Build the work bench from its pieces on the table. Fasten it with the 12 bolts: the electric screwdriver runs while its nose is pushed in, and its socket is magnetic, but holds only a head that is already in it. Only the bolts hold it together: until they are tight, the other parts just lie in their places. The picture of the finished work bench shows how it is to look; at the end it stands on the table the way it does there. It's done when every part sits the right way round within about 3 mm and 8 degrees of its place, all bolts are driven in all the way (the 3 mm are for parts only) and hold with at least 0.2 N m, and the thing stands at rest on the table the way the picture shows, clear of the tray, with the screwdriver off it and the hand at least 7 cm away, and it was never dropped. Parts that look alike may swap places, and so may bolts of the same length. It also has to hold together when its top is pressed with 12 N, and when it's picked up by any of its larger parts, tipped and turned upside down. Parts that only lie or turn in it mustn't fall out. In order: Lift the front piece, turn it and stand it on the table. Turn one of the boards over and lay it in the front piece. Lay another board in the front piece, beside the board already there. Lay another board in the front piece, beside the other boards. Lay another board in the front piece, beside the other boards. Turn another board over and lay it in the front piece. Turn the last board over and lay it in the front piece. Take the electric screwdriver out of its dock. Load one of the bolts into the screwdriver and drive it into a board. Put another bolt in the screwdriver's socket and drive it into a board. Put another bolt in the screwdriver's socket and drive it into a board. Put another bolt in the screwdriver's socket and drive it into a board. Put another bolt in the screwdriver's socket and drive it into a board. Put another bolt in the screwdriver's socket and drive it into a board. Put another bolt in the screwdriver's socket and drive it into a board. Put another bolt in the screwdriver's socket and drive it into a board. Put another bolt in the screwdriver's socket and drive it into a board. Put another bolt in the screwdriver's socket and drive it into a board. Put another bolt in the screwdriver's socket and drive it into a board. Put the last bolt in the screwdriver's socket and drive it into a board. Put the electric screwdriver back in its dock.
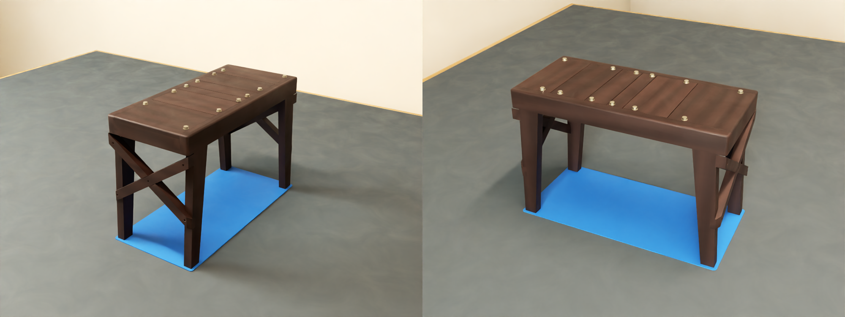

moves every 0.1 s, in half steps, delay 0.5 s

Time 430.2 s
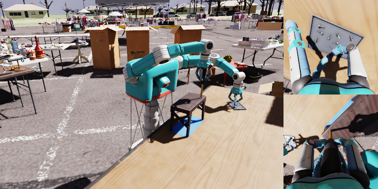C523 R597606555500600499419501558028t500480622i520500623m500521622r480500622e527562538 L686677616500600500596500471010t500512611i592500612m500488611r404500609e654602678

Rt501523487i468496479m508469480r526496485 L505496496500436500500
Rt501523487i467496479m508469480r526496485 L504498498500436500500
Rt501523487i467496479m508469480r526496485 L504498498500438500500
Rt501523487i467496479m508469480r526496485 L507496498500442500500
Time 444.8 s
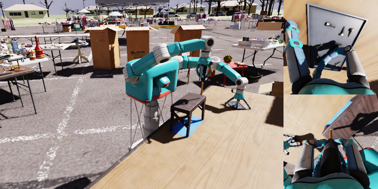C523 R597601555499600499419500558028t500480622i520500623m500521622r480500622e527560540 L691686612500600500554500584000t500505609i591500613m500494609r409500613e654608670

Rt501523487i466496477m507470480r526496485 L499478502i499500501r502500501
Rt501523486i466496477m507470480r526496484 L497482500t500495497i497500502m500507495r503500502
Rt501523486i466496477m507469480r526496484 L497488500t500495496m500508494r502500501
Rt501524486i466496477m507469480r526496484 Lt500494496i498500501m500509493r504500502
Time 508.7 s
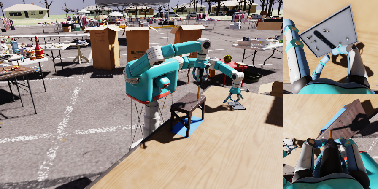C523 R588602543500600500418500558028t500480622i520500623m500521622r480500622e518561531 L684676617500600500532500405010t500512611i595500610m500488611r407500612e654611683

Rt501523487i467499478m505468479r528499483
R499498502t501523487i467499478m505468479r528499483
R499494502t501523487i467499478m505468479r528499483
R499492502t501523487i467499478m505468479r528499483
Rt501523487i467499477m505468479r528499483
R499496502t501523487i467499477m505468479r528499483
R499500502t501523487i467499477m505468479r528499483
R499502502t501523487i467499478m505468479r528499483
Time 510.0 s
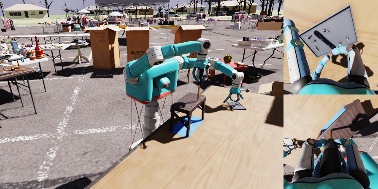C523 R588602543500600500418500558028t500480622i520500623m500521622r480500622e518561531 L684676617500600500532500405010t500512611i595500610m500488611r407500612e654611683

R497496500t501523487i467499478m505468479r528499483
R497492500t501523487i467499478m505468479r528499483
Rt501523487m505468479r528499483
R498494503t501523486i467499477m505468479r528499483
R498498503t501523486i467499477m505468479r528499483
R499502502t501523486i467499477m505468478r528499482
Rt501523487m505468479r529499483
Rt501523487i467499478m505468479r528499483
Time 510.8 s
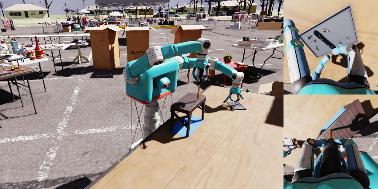C523 R588602542499600500419500558028t500480622i520500623m500521622r480500622e518561531 L684677617500600500532500405010t500512611i595500610m500488611r407500612e654611683

Rt501523487i467499478m505468479r528499483
R499502502t501523487i467499478m505468479r529499483
Rt501523487i467499478m505468479r529499483
R499500502t501523487i467499478m505468479r529499483
R497494500t501523487i467499478m505468479r529499483
R497492500t501523487i467499478m505468479r529499483
Rt501523487i467499477m505468479r529499483
R499496502t501523486i466499477m505468479r529499482
R499500502t501523486i466499477m505468479r529499482
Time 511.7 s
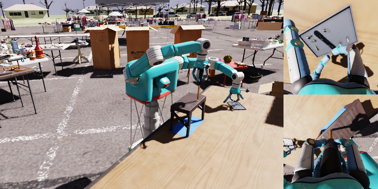C523 R588602543500600500419500558028t500480622i520500623m500521622r480500622e517561531 L684676617500600500532500405010t500512611i595500610m500488611r407500612e654611683

R499502502t501523486i467499477m505468478r529499482
Rt501523486i467499477m505468478r529499482
Rt501523486i467499477m505468478r529499482
Rt501523486i467499477m505468478r529499482
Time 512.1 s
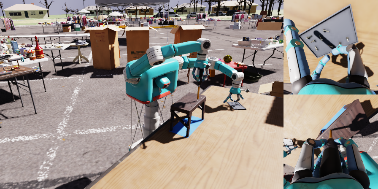C523 R588602543500600500419500558028t500480622i520500623m500521622r480500622e517561531 L684676617500600500532500405010t500512611i595500610m500488611r407500612e654611683

Rt501523487i467499477m505468479r529499482
Rt501523487i467499477m505468479r529499482
Rt501523486i467499477m505468478r529499482
Rt501523486i467499477m505468478r529499482
Rt501523486i467499477m505468479r529499482
Rt501523487i467499477m505468479r529499482
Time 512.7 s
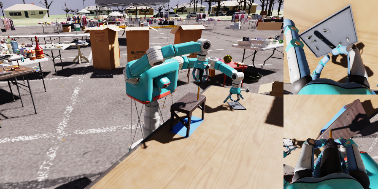C523 R588603542500600500419500558028t500480622i520500623m500521622r480500622e517562530 L684676617500600500532500405010t500512611i595500610m500488611r407500612e654611683

Rt501523487i467499477m505468479r529499482
Rt501523486i467499477m505468479r529499482
Rt501523486i467499477m505468479r529499482
Rt501523486i467499477m505468479r529499482
Rt501523487m505468479r529499482
Rt501523487m505468479r529499482
Rt501523487m505468479r529499482
Rt501523487m505468479r529499482
Rt501523487m505468479r529499482
Rt501523486i467499477m505468478
Rt501523486i467499477m505468478
Rt501523487m505468479r529499482
Rt501523487m505468479r529499482
Rt501523487m505468479r529499482
Rt501523486i467499477m505468478r529499481
Rt501523486i467499477m505468478r529499481
Rt501523487m505468479r529499482
Rt501523487i467499478m505468479r529499482
Rt501523487i467499478m505468479r529499482
Rt501523487i467499478m505468479r529499482
Rt501523487i467499478m505468479r529499482
Rt501523487m505468479r529499482
Rt501523487m505468479r529499482
Rt501523487m505468479r529499482
Rm505468479r529499482
Rm505468479r529499482
Ri467499478m505468479r529499482
Ri467499478m505468479r529499482
Rt501523486i467499477m505468478r529499481
Rt501523486i467499477m505468478r529499481
Rt501523487i467499478m505468479r529499482 L499498502
R498498503t501523487i467499478m505468479r529499482 L499504502
R498502503t501523487i467499478m505468479r529499482 L499512502
R499504502t501523487i467499478m505468479r529499482 L499522502
R499504502t501523487i467499478m505468479 L499528502
R499504502t501523487i467499478m505468479 L500528503
R499506502t501523487i467499478m505468479 L502524501
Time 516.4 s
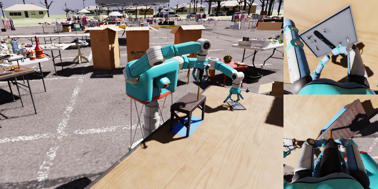C523 R588603543500600500418500558028t500480622i520500623m500521622r480500622e517562530 L684677617500600500532500405010t500512611i595500610m500488611r407500612e654611683

R498508499t501523487m505468479 L500520500
R498510499t501523487m505468479 L499516502
Rt501523487m505468479 L499508502
R499508502t501523487m505468479 L499506502
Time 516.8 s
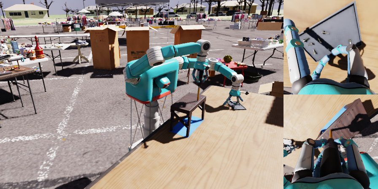C523 R588604543500600500419500558028t500480622i520500623m500521622r480500622e517562530 L684683617500600500533500405010t500512611i595500610m500488611r407500612e654614682

Rt501523487m505468479 L499506502m500499501
R500510500t501523487i468499479m505468479 L499506502500500500500
R500510500t501523487i468499479m505468479 Lm500499502
R500510500t501523487i468499479m505468479 Lt500502502
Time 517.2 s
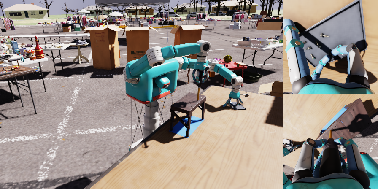C523 R587605543500600500418500558028t500480622i520500623m500521622r480500622e517562530 L684686617500600500532500405009t500512610i595500610m500488610r407500612e654615681

Rt501523487i468499479m505468479
Rt501523487i468499479m505468479 Lm500498503
R501510498t501523487i468499479m505468479 Lt500502503
Rt501523487i468499479m505468479
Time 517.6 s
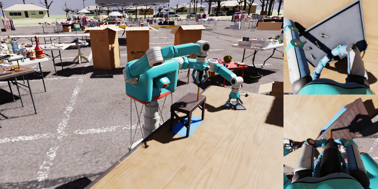C523 R587606543500600500418500558028t500480622i520500623m500521622r480500622e517562529 L684686617500600499532499405009t500511610i595500610m500489610r407500612e654616681

Rt501523487i468499479m505468479r530499481 Lm500497503
Rt501523487i468499479m505468479r530499481 Lt500503503m500497503
Rt501523487i468499479m505468479r530499481 Lt500500503m500500503
Rt501523487i468499479m505468479r530499481 Lt500496501m500503501
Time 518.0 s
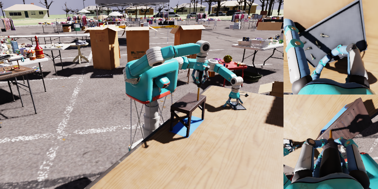C523 R588606543500600500418500558028t500480622i520500623m500521622r480500622e517563529 L684686617500600499532499405009t500511610i595500610m500489610r407500612e654616681

Rt501523487i468499479m504468479r530499481 Lm500504501
Rt501523487i468499479m504468479r530499481 Lt500495500m500505500
Rt501523487i468499479m504468479r530499481 Lt500496501m500504501
Rt501523487i468499479m504468479r530499481 Lt500498501m500501501
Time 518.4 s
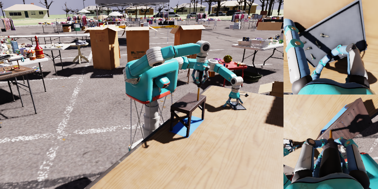C523 R588606543500600500418500558028t500480622i520500623m500521622r480500622e517563529 L684686617500600499532499405009t500511610i595500610m500489610r407500612e654615681

Rt501523487i468499479m504468479r530499481 Lt500500499i501500499m500502499r497500497
R500508500t501523487i468499479m504468479r530499481 Lt500499498i499500501m500504497r499500499
Rt501523487i468499479m504468479r530499481 Lt500498498i498500502m500505497r501500500
Rt501523487i468499479m504468479r530499481 L499502502i497500502m500504498
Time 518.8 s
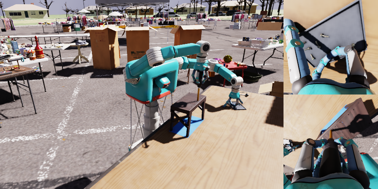C523 R588606543500600500418500558028t500480622i520500623m500521622r480500622e517563529 L684686617500600499532499405000t500505610i595500610m500493610r407500612e654616681

Rt501523487i468499479m504468479r530499481 L499498502i497500502
Rt501523487i468499479m504468479r530499481 L499494502i498500502r500500501
Rt501523487i468499479m504468479r530499481 L499488502i495500503
Rt501523487i468499479m504468479r530499481 L500480500t500497498i495500504m500505497
